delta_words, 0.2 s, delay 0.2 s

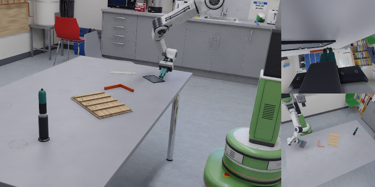R 188 644 2174, -33 54 -77, 92 0 -40, 6. Base. Camera 682, 2 34 94, 100 -7 0

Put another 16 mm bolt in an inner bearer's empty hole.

R left 19 up 45 near 27 tipaway 5 ccw 3 tipleft 5 close 1
